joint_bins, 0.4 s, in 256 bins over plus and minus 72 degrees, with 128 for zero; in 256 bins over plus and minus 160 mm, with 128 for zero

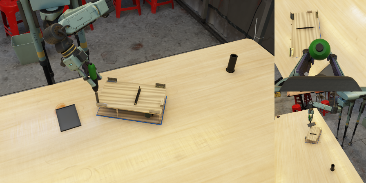R joints -53 116 81 101 96 100 81, 781 89 974, 34 44 -83, 80 -61 0, 30. Torso joints 560. Base. Camera 1669 -11 1713, -69 23 -68, 34 94 -3

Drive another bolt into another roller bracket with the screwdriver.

128 128 128 128 128 128 128 3 128 128 128 128
